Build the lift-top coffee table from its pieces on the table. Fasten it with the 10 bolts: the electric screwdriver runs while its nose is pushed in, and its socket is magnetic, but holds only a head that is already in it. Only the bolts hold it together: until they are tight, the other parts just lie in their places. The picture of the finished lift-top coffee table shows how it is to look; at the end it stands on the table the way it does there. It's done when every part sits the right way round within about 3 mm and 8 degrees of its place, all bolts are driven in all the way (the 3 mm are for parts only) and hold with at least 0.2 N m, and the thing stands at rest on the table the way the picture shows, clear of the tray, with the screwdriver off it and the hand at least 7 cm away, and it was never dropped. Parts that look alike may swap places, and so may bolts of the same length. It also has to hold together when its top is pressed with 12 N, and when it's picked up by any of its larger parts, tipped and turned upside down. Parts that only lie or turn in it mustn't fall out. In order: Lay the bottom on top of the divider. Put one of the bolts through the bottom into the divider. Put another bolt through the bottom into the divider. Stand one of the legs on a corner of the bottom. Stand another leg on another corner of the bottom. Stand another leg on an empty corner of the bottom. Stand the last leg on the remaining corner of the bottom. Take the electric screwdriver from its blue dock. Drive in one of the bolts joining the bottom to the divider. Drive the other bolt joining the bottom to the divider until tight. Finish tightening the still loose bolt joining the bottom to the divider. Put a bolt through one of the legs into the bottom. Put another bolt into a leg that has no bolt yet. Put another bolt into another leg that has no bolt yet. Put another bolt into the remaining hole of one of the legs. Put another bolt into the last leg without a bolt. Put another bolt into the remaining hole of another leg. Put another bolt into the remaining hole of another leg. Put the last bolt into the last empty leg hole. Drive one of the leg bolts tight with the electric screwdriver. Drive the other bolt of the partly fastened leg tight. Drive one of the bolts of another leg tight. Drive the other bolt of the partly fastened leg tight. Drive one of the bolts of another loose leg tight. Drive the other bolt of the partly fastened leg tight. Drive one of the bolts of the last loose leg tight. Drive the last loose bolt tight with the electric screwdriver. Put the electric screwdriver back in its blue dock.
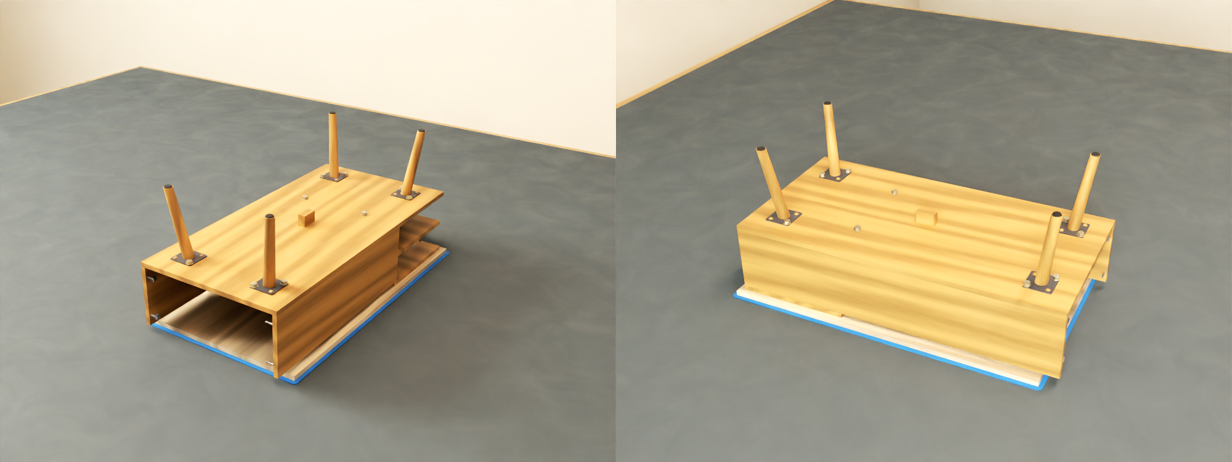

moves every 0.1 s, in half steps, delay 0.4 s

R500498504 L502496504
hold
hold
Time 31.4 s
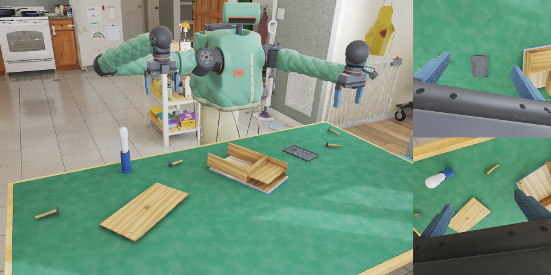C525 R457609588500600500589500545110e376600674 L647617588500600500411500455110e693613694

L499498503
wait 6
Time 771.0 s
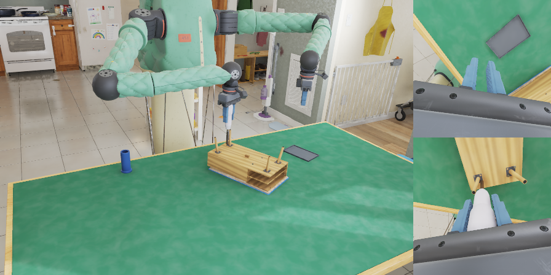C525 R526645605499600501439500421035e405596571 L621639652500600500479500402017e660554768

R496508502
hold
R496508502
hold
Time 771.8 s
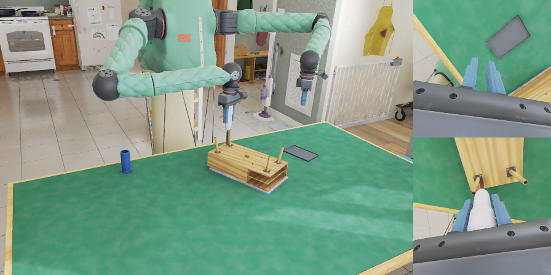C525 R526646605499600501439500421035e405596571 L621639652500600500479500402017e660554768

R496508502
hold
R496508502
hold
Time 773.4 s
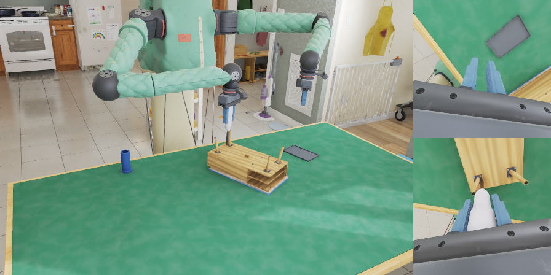C525 R527646605499600501439500421035e405597571 L621639652500600500479500402017e660554768

hold
hold
hold
hold
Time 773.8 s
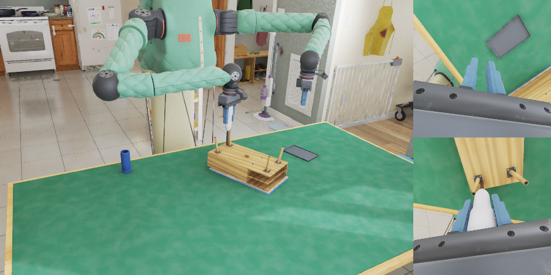C525 R527646605499600501439500421035e405597571 L621639652500600500479500402017e660554768

hold
R496510500
hold
hold
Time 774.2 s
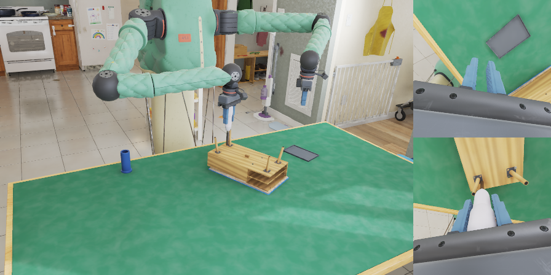C525 R527647605499600501438500421035e405597571 L621639652500600500479500402017e660554768

R496508502
hold
hold
hold
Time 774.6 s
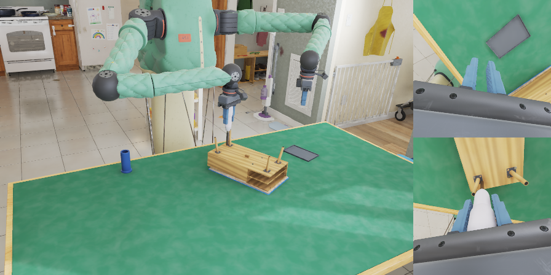C525 R527647604499600501439501421035e405597571 L621639652500600500479500402017e660554768

hold
hold
hold
hold
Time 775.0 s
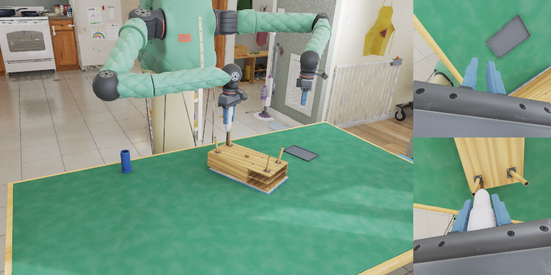C525 R527647604499600501439500421035e405597571 L621639652500600500479500402017e660554768

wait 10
R496504502
R496500502
R495492498
R495484494
R490478485
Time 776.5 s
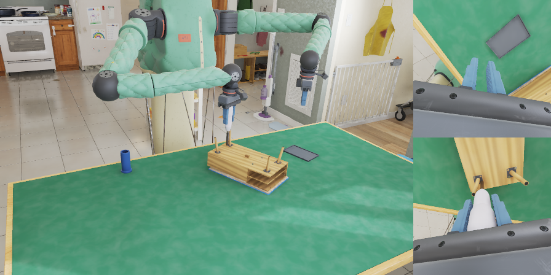C525 R527647604499600501439501421035e405597571 L621639652500600500479500402017e660554768

R483468473
R473470466
R465476464
R459484466
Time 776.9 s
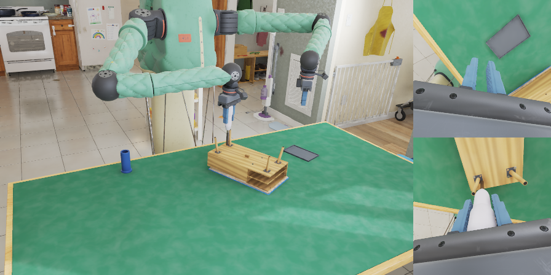C525 R527645604500600503439502421035e405596571 L621639652500600500479500402017e660554768

R458490469
R468496480
R477498489
R487498495
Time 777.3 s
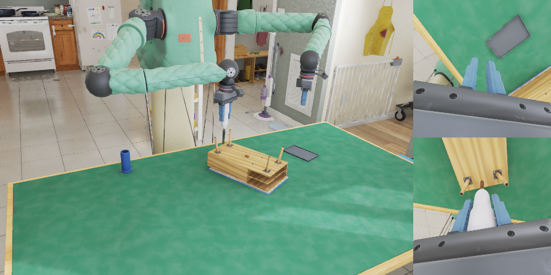C525 R520640595499600501438500421035e396592571 L621639652500600500479500402017e660554768

R493498499
hold
hold
hold
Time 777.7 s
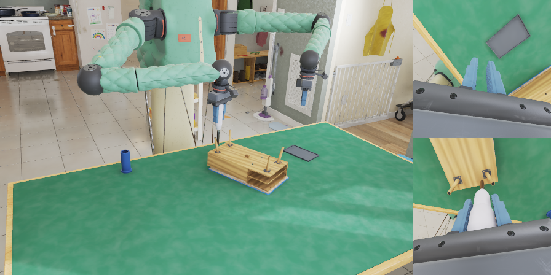C525 R515640592499600501439500421035e391591572 L621639652500600500479500402017e660554768

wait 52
R497498499
R496500497
R497502495
R497504495
R497504495
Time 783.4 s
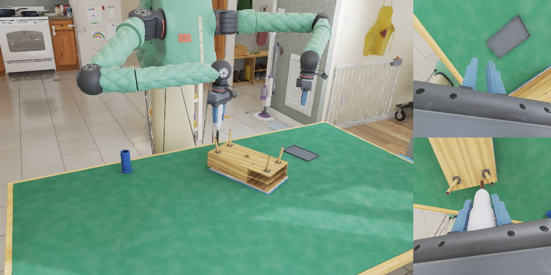C525 R515640592499600501438500421035e391591572 L621639652500600500479500402017e660554768

R497504495
R497504495
R496506497
R496506502
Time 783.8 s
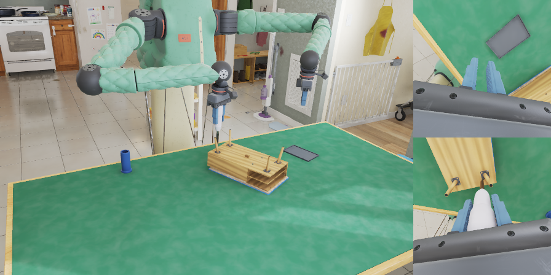C525 R515642591499600501439500421035e390592572 L621639652500600500479500402017e660554768

R497506504
R496506502
R496510502
R496510502
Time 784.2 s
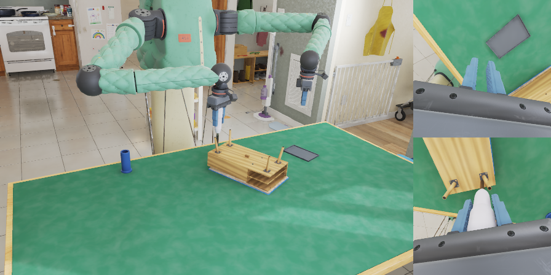C525 R515644590499600501438500421035e390592572 L621639652500600500479500402017e660554768

R498510501
R496510500
R496510500
R496512502
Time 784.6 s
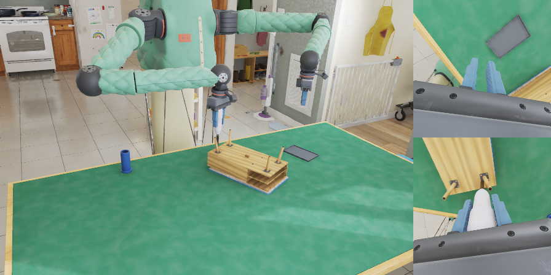C525 R515645590500600501438501421035e390593572 L621639652500600500479500402017e660554768

hold
hold
hold
R496508502
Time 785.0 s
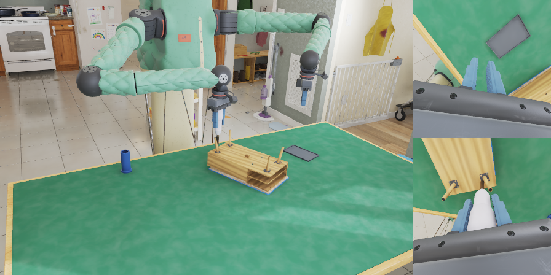C525 R515646590499600501439501421035e390593572 L621639652500600500479500402017e660554768

hold
R496508500
R496508500
hold
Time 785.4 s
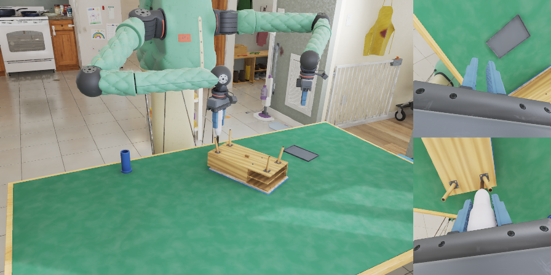C525 R515646590500600501439501421035e390593573 L621639652500600500479500402017e660554768

R496508502
hold
hold
hold
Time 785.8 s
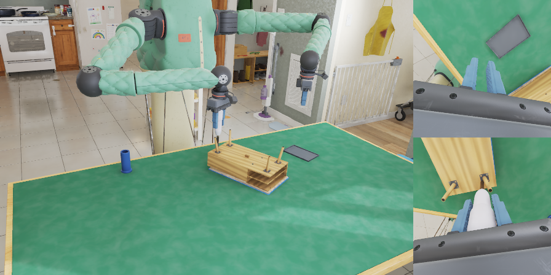C525 R515646590499600501439501421035e390593573 L621639652500600500479500402017e660554768

hold
hold
hold
hold
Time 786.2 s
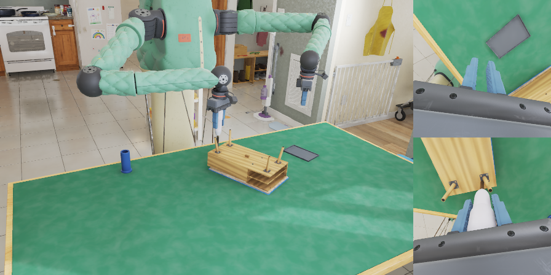C525 R515646590499600501439501421035e390593573 L621639652500600500479500402017e660554768

hold
hold
R496506502
R496508502
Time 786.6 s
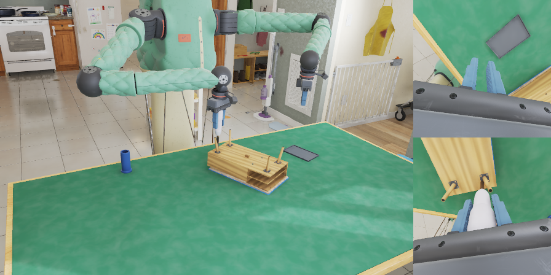C525 R515646590499600501439501421035e390594573 L621639652500600500479500402017e660554768

hold
hold
hold
R496508500
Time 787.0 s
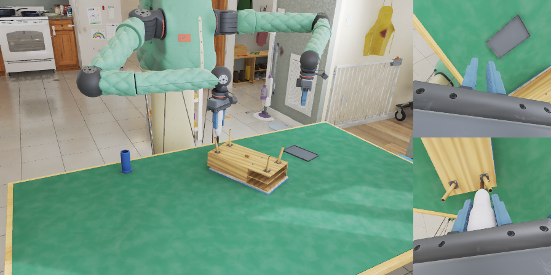C525 R515646590499600501439501421035e390594573 L621639652500600500479500402017e660554768

hold
R496508502
hold
R496508502
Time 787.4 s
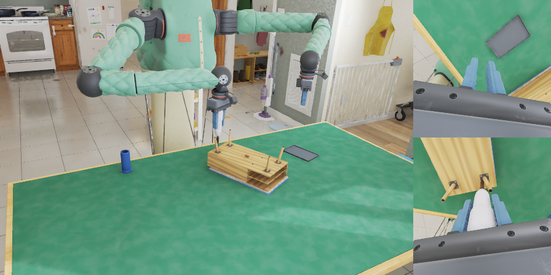C525 R515646590499600501439500421035e390594573 L621639652500600500479500402017e660554768

hold
hold
hold
hold
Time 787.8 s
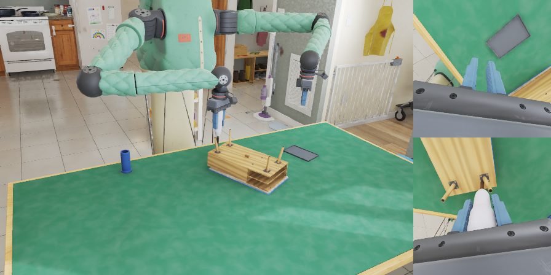C525 R515647590499600501439500421035e390594573 L621639652500600500479500402017e660554768

hold
hold
hold
hold
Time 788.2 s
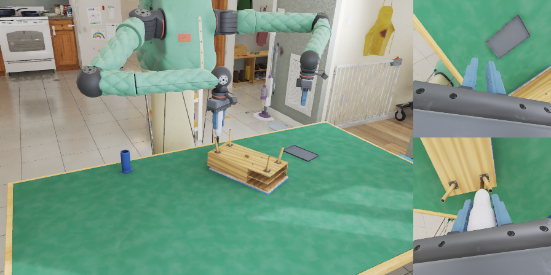C525 R515647590499600501439500421035e390594573 L621639652500600500479500402017e660554768

hold
hold
hold
hold
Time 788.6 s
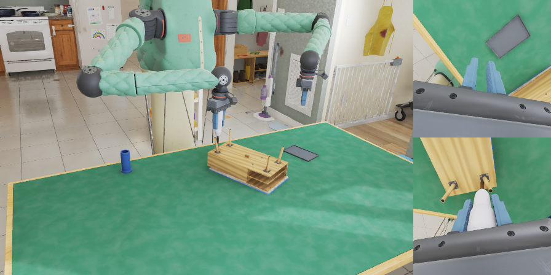C525 R515647590499600501439500421035e390594573 L621639652500600500479500402017e660554768

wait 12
R496504500
R496500500
R498492501
R503484501498496501500
R510476497498486501500
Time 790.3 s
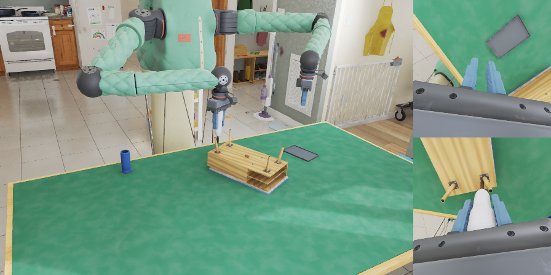C525 R515647590499600501439500421035e390594573 L621639652500600500479500402017e660554768

R515468490499476498500
R512470483499464498500
R506476475499458498500
R491484471499460498500
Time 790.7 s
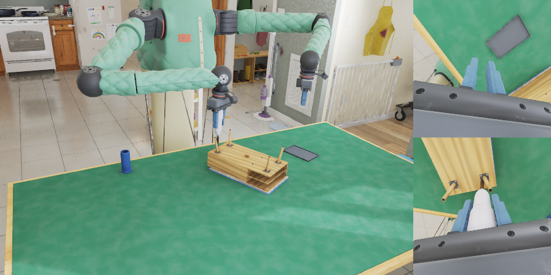C525 R515646590498600501439500420035e391593572 L621639652500600500479500402017e660554768

R478492473500466500500
R475496481500478500500
R481498493500488500500
R488498499
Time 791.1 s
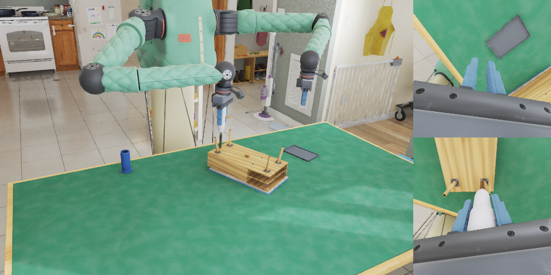C525 R518640586499600500463500407035e392589571 L621639652500600500479500402017e660554768

hold
hold
hold
hold
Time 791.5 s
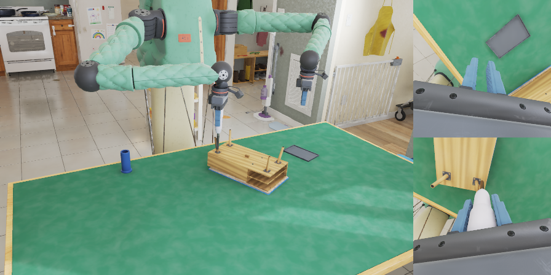C525 R515640582499600500477500403035e389587571 L621639652500600500479500402017e660554768

hold
hold
hold
hold
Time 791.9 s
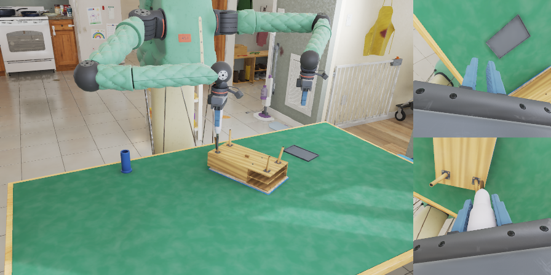C525 R514640582499600500477500403035e389587571 L621639652500600500479500402017e660554768

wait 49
R499498503e509498496
R500500504
R503502505
R503504505
R503506505
R501506506
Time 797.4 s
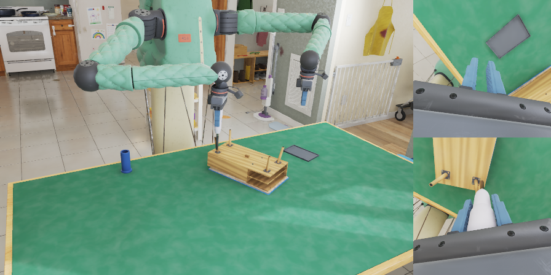C525 R514640582499600500477500403035e389587571 L621639652500600500479500402017e660554768

R501506506
R500504504
R498504501
R498506501
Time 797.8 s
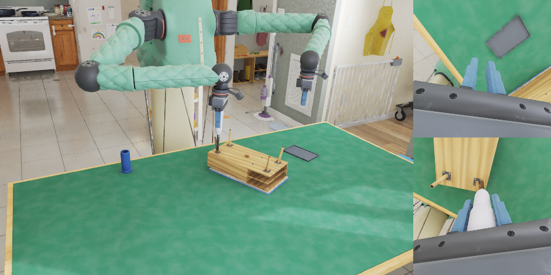C525 R515642583499600500477500403035e390588571 L621639652500600500479500402017e660555769

R497506499
R496508500
R496508500
R496508500
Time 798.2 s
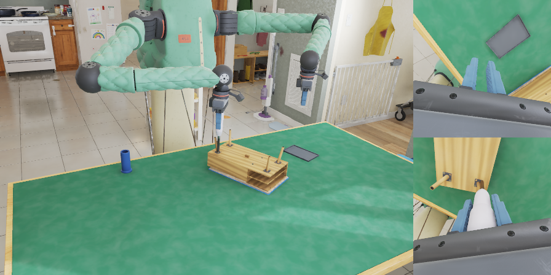C525 R516644584499600500477500403035e390589571 L621639652500600500479500402017e660555769

R496506500500500500500
R496506502
R496508502
hold
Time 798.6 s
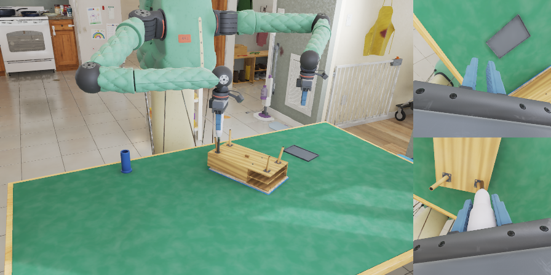C525 R516645584499600500477500403035e390589571 L621639652500600500479500402017e660555768

hold
R496508502
hold
R498506501
